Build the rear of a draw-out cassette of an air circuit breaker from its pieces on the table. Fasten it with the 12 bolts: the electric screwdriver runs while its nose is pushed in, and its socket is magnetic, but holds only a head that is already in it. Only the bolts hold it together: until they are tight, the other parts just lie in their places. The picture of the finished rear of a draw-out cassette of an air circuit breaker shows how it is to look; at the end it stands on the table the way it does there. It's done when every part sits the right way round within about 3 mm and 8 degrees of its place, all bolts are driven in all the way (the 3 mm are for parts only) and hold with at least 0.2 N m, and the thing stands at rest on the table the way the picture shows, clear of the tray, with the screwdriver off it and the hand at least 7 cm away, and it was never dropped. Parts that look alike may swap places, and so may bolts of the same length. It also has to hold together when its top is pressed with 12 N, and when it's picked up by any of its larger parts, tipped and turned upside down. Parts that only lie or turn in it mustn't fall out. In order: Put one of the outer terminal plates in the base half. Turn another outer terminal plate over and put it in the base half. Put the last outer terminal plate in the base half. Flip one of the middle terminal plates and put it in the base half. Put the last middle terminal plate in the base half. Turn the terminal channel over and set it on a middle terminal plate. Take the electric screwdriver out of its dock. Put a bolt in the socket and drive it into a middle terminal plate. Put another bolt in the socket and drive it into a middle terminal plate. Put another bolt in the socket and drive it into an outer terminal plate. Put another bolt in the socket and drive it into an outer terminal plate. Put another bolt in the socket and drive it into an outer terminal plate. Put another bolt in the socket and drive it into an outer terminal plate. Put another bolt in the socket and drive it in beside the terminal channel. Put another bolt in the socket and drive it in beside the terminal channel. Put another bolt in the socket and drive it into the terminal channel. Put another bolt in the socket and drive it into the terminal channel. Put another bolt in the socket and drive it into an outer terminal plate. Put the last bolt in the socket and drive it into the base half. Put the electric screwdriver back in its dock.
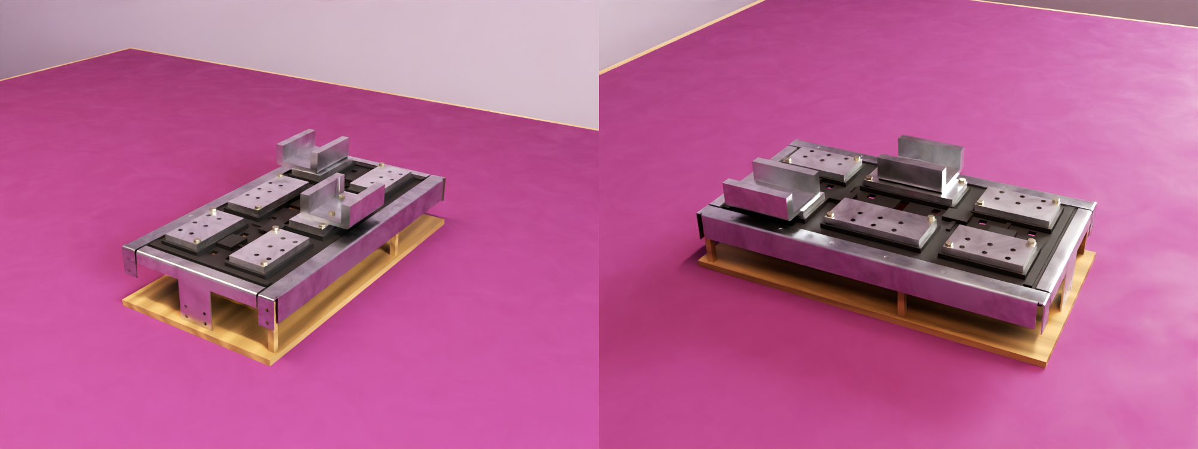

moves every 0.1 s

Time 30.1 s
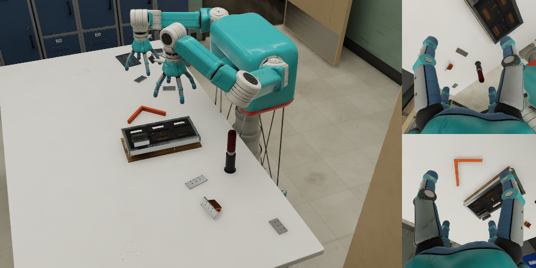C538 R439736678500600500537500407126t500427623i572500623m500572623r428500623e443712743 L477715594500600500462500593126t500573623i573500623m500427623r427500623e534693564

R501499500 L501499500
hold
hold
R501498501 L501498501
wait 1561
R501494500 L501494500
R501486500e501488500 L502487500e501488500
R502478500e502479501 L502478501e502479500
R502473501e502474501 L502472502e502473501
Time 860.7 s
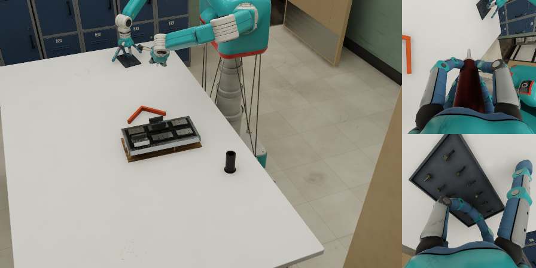C538 R396804825500600500439500579000t500496611i589500614m500506611r414500616e437714872 L453744708485569571444435552027t500521623i521500623m500481622r481500622e523678646

Rt500507494i498500501m500489491 Lt502470480i460508466m511529481r530510479
Rt500504497m500493495r499500500 Lt502470480i460508466m511529481r530510479
Rt500503498i501500499m500494496r498500499 Lt502470480i460508466m511529481r530510479
Ri502500499r497500498 Lt502470480i460508466m511529481r530510479
Ri502500499r497500497 Lt502470480i460508466m511529481r530510479
Rr497500498 Lt502470480i460508466m511529482r530510479
Ri501500499 Lt502470480i460508466m511529482r530510479
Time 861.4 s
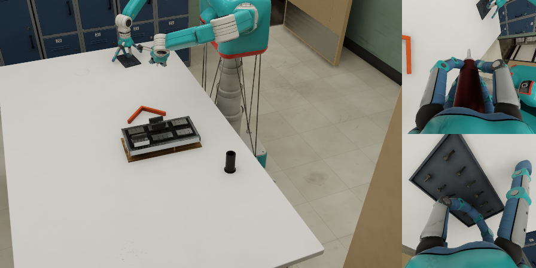C538 R396804825500600500439500579000t500496611i590500614m500505611r409500613e437714872 L453744708485569571444435552027t500521623i521500623m500481622r481500622e523678646

Ri502500498 Lt502470480i460508466m511529481r530510479
Ri501500499r499500499 Lt502469479i460508466m511529481r530510479
Rm500495496r498500498 Lt502469479i460508466m511529481r530510479
Lt502470480i460508466m511529481r530510479
Lt502470480i460508466m511529481r530510479
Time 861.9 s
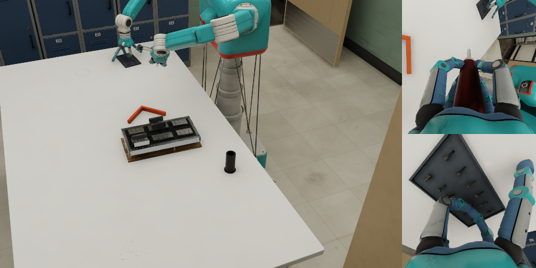C538 R396804825500600500439500579000t500496611i591500613m500505611r410500614e437714872 L453744708485569571444435552027t500521623i521500623m500481622r481500622e523678646

Lt502470480i460508466m511529481r530510479
Lt502470479i460508466m511529481r530510479
Rt500503498 Lt502470479i460508466m511529481r530510479
Lt502470480i460508466m511529481r530510479
Lt502470481i460508466m511529481r530510479
Lt502470481i460508466m511529481r530510479
Lt502470481i460508466m511529481r530510479
Lt502470481i460508466m511529481r530510479
Lt502470481i460508466m511529481r530510479
Lt502470480i460508466m511529481r530510479
Lt502470480i460508466m511529481r530510479
Lt502470481i460508466m511529481r530510479
Lt502470481i460508466m511529481r530510479
Lt502470481i460508466m511529481r530510479
Lt502470480i460508466m511529481r530510479
Lt502470480i460508466m511529481r530510479
Lt502470481i460508466m511529481r530510479
Lt502470481i460508466m511529481r530510479
Lt502470481i460508466m511529481r530510479
Lt502470480i460508466m511529481r530510479
Lt502470480i460508466m511529481r530510479
Lt502470481i460508466m511529481r530510479
Rm500494496 Lt502470481i460508466m511529481r530510479
Rt500504497i499500501m500493495 Lt502470481i460508466m511529481r530510479
Ri498500501r497500498 Lt502470480i460508466m511529481r530510479
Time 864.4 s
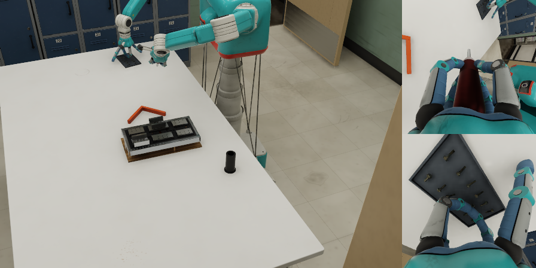C538 R396804825500600500439500579000t500496611i591500613m500505611r410500614e437714872 L453744708485569571444435552027t500521623i521500623m500481622r481500622e523678646

Rt500505496m500492494 Lt502470480i460508466m511529481r530510479
Rt500506496i498500501m500491493r498500499 Lt502470481i460508466m511529481r530510479
Rt500506495i499500501m500490492 Lt502470481i460508466m511529481r530510479
Rt500507494i499500501m500489491 Lt502470481i460508466m511529481r530510479
Rt500504497m500492495 Lt502470481i460508466m511529481r530510479
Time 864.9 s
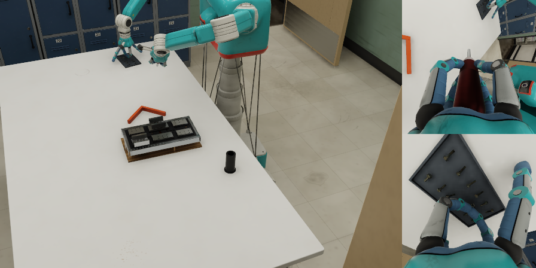C538 R396804825500600500439500579000t500496611i589500614m500505611r409500613e437714872 L453744708485569571444435552027t500521623i521500623m500481622r481500622e523678646

Rt500503497m500494496 Lt502470480i460508466m511529481r530510479
Ri501500499r498500498 Lt502470480i460508466m511529481r530510479
Rt500504497m500493495 Lt502470481i460508466m511529481r530510479
Rt500505496m500493494 Lt502471481i460508466m511529481r530510479
Rt500506496m500492494 Lt502470481i460508466m511529481r530510479
Rt500506495i500500501m500491493r497500498 Lt502470480i460508466m511529481r530510479
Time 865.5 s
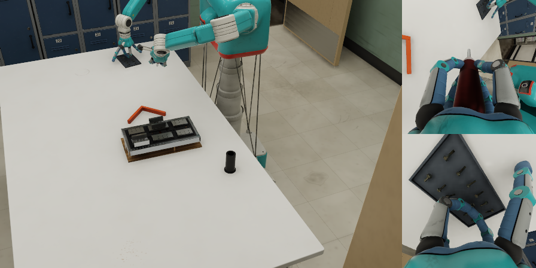C538 R396804825500600500439500579000t500496611i589500614m500505611r411500615e437714872 L453744708485569571444435552027t500521622i521500623m500481622r481500622e523678646

Ri499500501 Lt502470480i460508466m511529481r530510479
Rt500504497m500494496 Lt502470481i460508466m511529481r530510479
Ri500500499 Lt502471481i460508466m511529481r530510479
Rr498500498 Lt502470481i460508466m511529481r530510479
Ri502500499m500493495 Lt502470480i460508466m511529481r530510479
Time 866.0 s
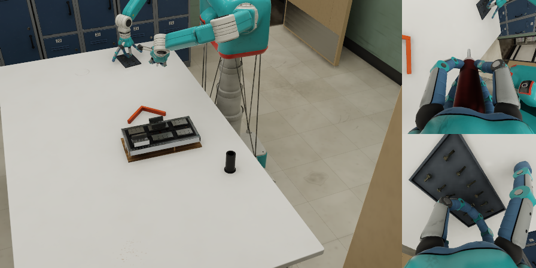C538 R396804825500600500439500579000t500496611i589500614m500505611r409500613e437714872 L453744708485569571444435552027t500521622i521500623m500481622r481500622e523678646

Rt500505496i501500500m500492494r499500499 Lt502470480i460508466m511529481r530510479
Rt500506496 Lt502470481i460508466m511529481r530510479
Rm500491493 Lt502471481i460508466m511529481r530510479
Rt500504497m500494496 Lt502470481i460508466m511529481r530510479
Ri501500499 Lt502470480i460508466m511529481r530510479
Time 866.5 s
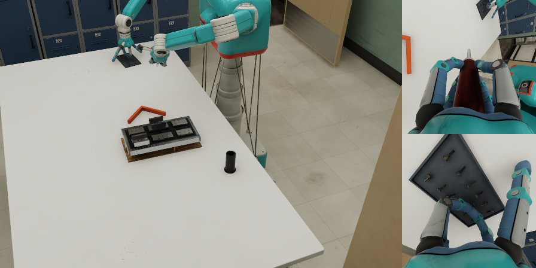C538 R396804825500600500439500579000t500496611i590500614m500505612r410500614e437714872 L453744708485569571444435552027t500521622i521500623m500481622r481500622e523678646

Lt502470480i460508466m511529481r530510479
Rr497500497 Lt502470481i460508466m511529481r530510479
Lt502471481i460508466m511529481r530510479
R501495500 Lt502471481i460508466m511529481r530510479
R501492501 Lt502470480i460508466m511529481r530510479
R501490501i499500501r497500497 Lt502470480i460508466m511529481r530510479
R501490501i498500501r497500498 Lt502470481i460508466m511529481r530510479
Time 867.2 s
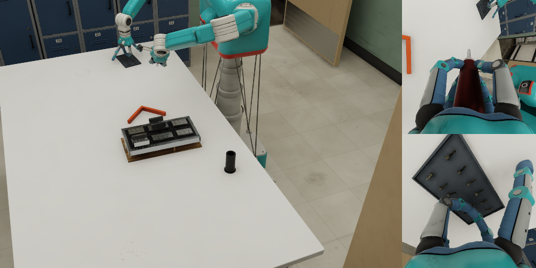C538 R396802825500600500438500579000t500496611i591500613m500505612r411500615e437713873 L453744708485569571444435552027t500521622i521500623m500481622r481500622e523678646

R500492501i497500502r498500498 Lt502471481i460508466m511529481r530510479
Ri497500502r498500499 Lt502471481i460508466m511529481r530510479
Ri496500502 Lt502470480i460508466m511529481r530510479
R501498500i496500503r500500499 Lt502470480i460508466m511529481r530510479
Ri496500503r501500501 Lt502470481i460508466m511529481r530510479
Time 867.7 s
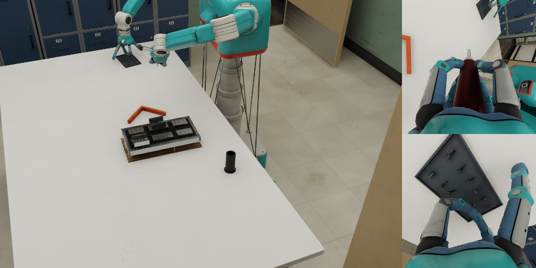C538 R396800825500600500439500579000t500496611i586500616m500505612r410500614e437712874 L452744708485569571444435552027t500521622i521500623m500481622r481500622e523678646

Ri497500502r503500502 Lt502471481i460508466m511529481r530510479
Rt500503497m500495496r505500503 Lt502471481i460508466m511529481r530510479
Rr502500501 Lt502470481i460508466m511529481r530510479
Rr502500501 Lt502470480i460508466m511529481r530510479
Rr502500501 Lt502470481i460508466m511529481r530510479
Rt500503498 Lt502471481i460508466m511529481r530510479
R502497499499499500500i501500500 L501497501500501501500t502471481i460508466m511529481r530510479
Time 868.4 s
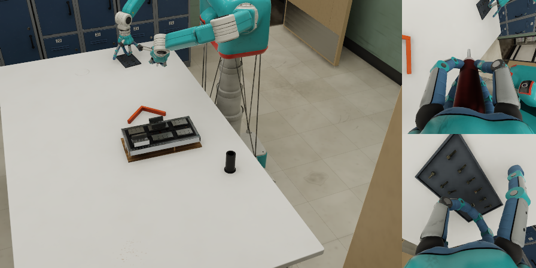C538 R396800825500600500439500579000t500496611i582500618m500505611r416500617e437712874 L453744708485569571444435552027t500521622i521500623m500481622r481500622e523678646

R503495497498499500500 L501498502500502501500t502470481i460508466m511529481r530510479
R506491494497498500500 L500498503500504502500t502470480i460508466m511529481r530510479
R510487489495496501500i501500499 L499498506500508504500t502470481i460508466m511529481r530510479e492501503
R513483484493494501500i502500499 L499499509500511506500t502471481i460508466m511529481r530510479
R515481481491493501500i501500499 L499500512500514507500t502471481i460508466m511529481r530510479
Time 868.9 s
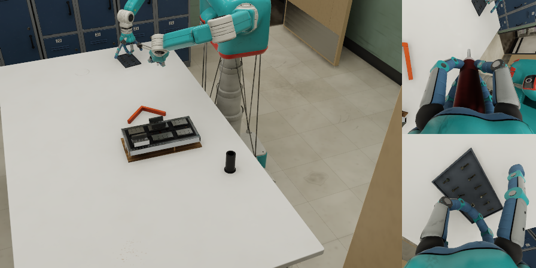C538 R400796820499600492434505575000t500496611i584500618m500505611r416500617e438709877 L452744711490568572454432558027t500521622i521500623m500481622r481500622e519679647

R517480479490493501500 L498500513500515507500t502470481i460508466m511529481r530510479
R518481478490492501500i502500499 L498500513500516508500t502470480i460508466m511529481r530510479
R517482479490492501500i499500500 L498500513500516508500t502470481i460508466m511529481r530510479
R517484479490493501500i499500500 L498500513500516508500t502471481i460508466m511529481r530510479
R518485478490493502500i500500499 L498501513500515508500t502471481i460508466m511529481r530510479
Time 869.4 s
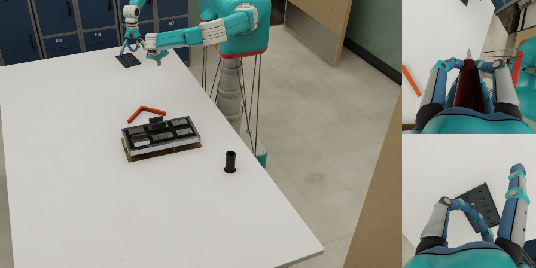C538 R409787807499596474424516562000t500496611i584500618m500505611r416500617e440707881 L451746718502568573484428567027t500521622i521500623m500481622r481500622e511684650

R519485479490492503500i499500500 L499501512500513507500t502470480i460508466m511529480r530510479
R519486479490492503500 L499502512500511505500t502470480i460508466m511529480r530510479
R518488478490493503500i499500501 L500503511500508503500t502470481i460508466m511529481r530510479e489502506
R518490478491493503500 L501503509500504502500t502471481i460508466m511529481r530510479
R519491478490493503500 L501501505t502471481i460508466m511529481r530510479
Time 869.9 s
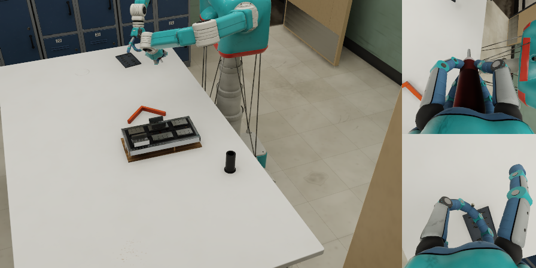C538 R418780795499590457415521547000t500496611i584500617m500505611r416500617e440707882 L450748724509568573502427568027t500521622i521500623m500481622r481500622e505686653

R519492479490493503500 L502501503t502470481i460508466m511529481r530510479
R518491479490493504500 Lt502470480i460508466m511529480r530510479
R519492478490493504500 Lt502470481i460508466m511529481r530510479
R519492478490494504500 Lt502471481i460508466m511529481r530510479
R518493478490494505500 Lt502471481i460508466m511529481r530510479
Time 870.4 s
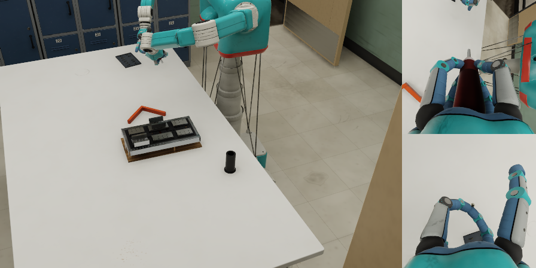C538 R428776782499580440408523532000t500496611i584500618m500505611r416500617e441711882 L450749724509568572502427568027t500521622i521500623m500481622r481500622e505687653

R519495477490494505500 Lt502470481i460508466m511529481r530510479
R519496478490494505500e498512493 Lt502470480i460508466m511529480r530510479
R518496479490494506500 Lt502470481i460508466m511529481r530510479
R518496479490495506500 Lt502471481i460508466m511529481r530510479
R518496479490495506500 Lt502471481i460508466m511529481r530510479
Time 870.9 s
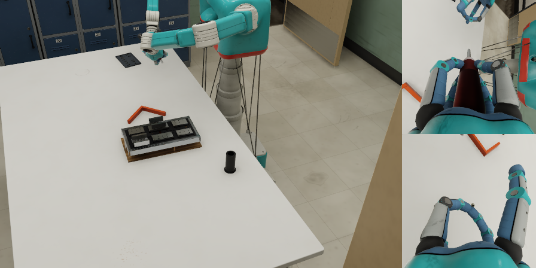C538 R438774769499568426403517518000t500496611i584500618m500505611r416500617e440719878 L450749724509568573502427568027t500521622i521500623m500481622r481500622e505687653

R518497478490495506500 Lt502470481i460508466m511529481r530510479
R517498478490495506500 Lt502470480i460508466m511529480r530510479
R517498478490495507500 Lt502470481i460508466m511529481r530510479
R517499478490496507500 Lt502471481i460508466m511529480r530510479
R517498479491496506500 Lt502471481i460508466m511529480r530510479
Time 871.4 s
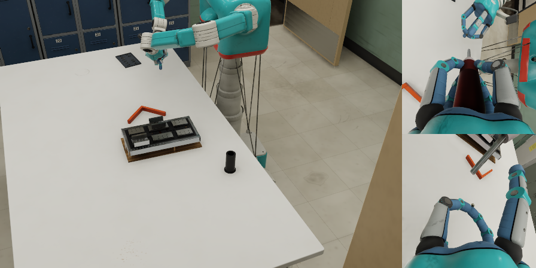C538 R447774757499553415400507506000t500496611i584500618m500505611r416500617e444733873 L450749724509568572502427568027t500521622i521500623m500481622r481500622e505687653

R515498482492497506500 Lt502470481i460508466m511529481r530510479
R511498486493498505500 Lt502470480i460508466m511529480r530510479
R509499491495499503500 Lt502470481i460508466m511529481r530510479
R506498495497499502500 Lt502471481i460508466m511529480r530510479
Lt502471481i460508466m511529480r530510479
